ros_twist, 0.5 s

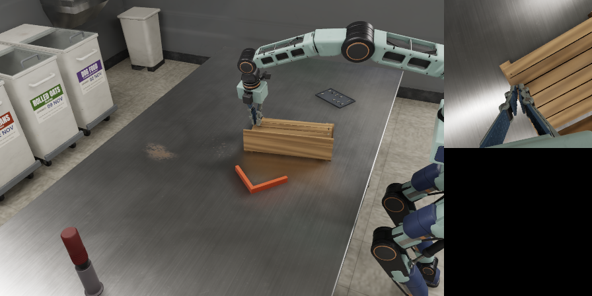R 706 73 49, 1 -23 -97, -100 5 -2, 6. Base. Camera 193 1237 859, 41 -70 -59, -88 -46 -6

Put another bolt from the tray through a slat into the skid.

twist: {linear: {x: 0.000, y: 0.000, z: -0.008}, angular: {x: 0.02, y: -0.02, z: 0.00}}
gripper: {position: 0.000}
cmd_vel: {linear: {x: 0.000, y: 0.000}, angular: {z: 0.000}}
